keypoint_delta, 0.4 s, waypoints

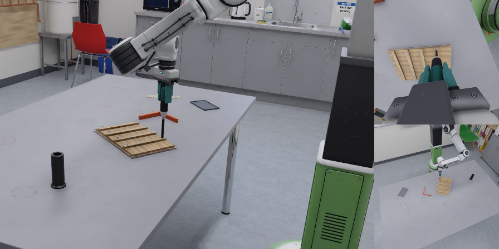R -56 490 1646, -1 100 0, 68 1 -73, 31. Base. Camera 682, 2 34 94, 100 -7 0

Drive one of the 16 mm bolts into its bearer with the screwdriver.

R500504500522501476480501521
